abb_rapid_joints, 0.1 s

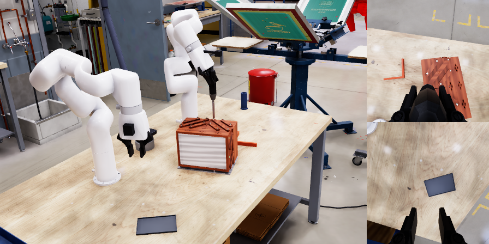R joints 34 -33 -43 128 -22 79 -112, 400 -451 290, 0 0 -100, 92 40 0, 34. L joints 40 -29 8 124 -23 70 -118, 378 89 402, 50 8 -86, 16 -99 0, 34. Camera 1299 -1315 907, -57 73 -39, 80 59 -7
T_ROB_R: MoveAbsJ [34.4,-33.2,-42.6,128.0,-22.4,78.7,-111.9], vmax, fine, tool0;
T_ROB_R: g_MoveTo 34.3;
T_ROB_L: MoveAbsJ [40.1,-29.1,8.2,123.7,-22.8,69.6,-117.8], vmax, fine, tool0;
T_ROB_L: g_MoveTo 34.3;

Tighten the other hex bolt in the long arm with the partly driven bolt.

T_ROB_L: MoveAbsJ [40.1,-29.1,8.3,123.8,-22.8,69.5,-117.7], vmax, fine, tool0;
T_ROB_L: g_MoveTo 0.0;
